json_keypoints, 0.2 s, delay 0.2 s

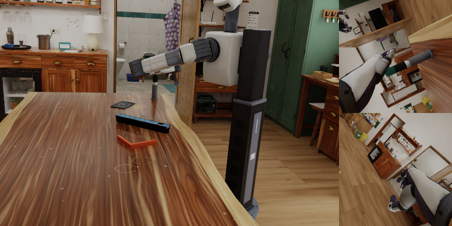R 561 -381 303, 47 -14 -87, 88 4 47, 26, tips 16 19 106, 17 76 107, 6 44 74, -10 40 66, -21 39 60. L 575 4 173, 89 25 -38, -25 97 4, 29, tips 55 -104 74, 26 -143 97, 4 -153 102, -18 -144 98, -40 -123 85. Base. Camera -992 1633 574, 64 -72 -28, -74 -67 5
{"right": {"points": [504.4, -363.9, 406.9, 540.9, -382.1, 291.7, 581.6, -380.4, 313.6], "thumb": [16.3, 18.5, 106.4], "index": [16.7, 75.8, 107.5], "middle": [6.4, 43.7, 73.8], "ring": [-9.9, 40.1, 65.8], "little": [-21.2, 39.0, 59.8]}, "left": {"points": [467.9, -25.4, 218.9, 568.7, 28.2, 174.5, 581.1, -19.5, 172.4], "thumb": [55.3, -104.1, 74.1], "index": [26.3, -143.4, 97.1], "middle": [4.1, -153.4, 101.9], "ring": [-17.6, -144.4, 97.7], "little": [-39.6, -122.8, 85.3]}, "base": [0.0, 0.0, 0.000]}

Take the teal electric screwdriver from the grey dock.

{"right": {"points": [504.0, -363.7, 407.3, 540.5, -381.8, 292.1, 581.3, -380.1, 314.1], "thumb": [16.4, 19.1, 106.4], "middle": [6.4, 43.9, 73.2], "ring": [-9.9, 41.0, 65.8], "little": [-21.0, 39.0, 59.8]}, "left": {"points": [492.6, -74.0, 211.6, 597.0, -19.4, 177.8, 609.6, -67.1, 176.0], "middle": [4.0, -153.3, 101.9], "ring": [-17.6, -144.6, 97.6]}}
